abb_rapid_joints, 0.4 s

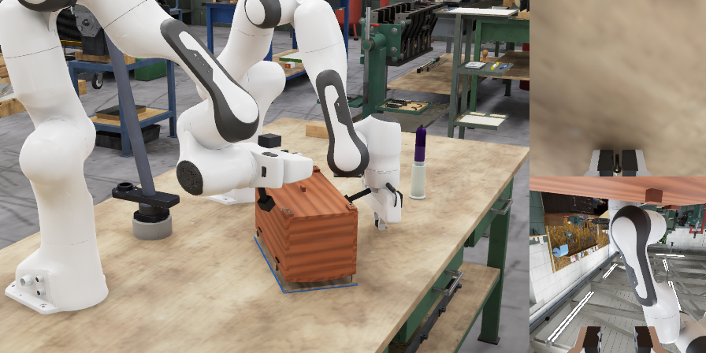R joints 27 -11 -5 158 120 67 27, 425 -65 285, 25 96 -7, -97 25 -1, 25. L joints 38 29 -22 141 42 16 17, 505 297 15, 0 0 -100, -64 77 0, 7. Camera 1131 -1455 757, -46 83 -32, 88 48 -1
T_ROB_R: MoveAbsJ [27.0,-10.5,-5.1,158.5,120.0,67.2,26.6], vmax, fine, tool0;
T_ROB_R: g_MoveTo 24.7;
T_ROB_L: MoveAbsJ [37.8,28.6,-22.3,141.3,41.8,15.8,17.3], vmax, fine, tool0;
T_ROB_L: g_MoveTo 6.5;

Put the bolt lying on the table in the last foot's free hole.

T_ROB_L: MoveAbsJ [37.4,28.9,-21.9,141.1,42.1,15.6,17.0], vmax, fine, tool0;
T_ROB_L: g_MoveTo 8.3;
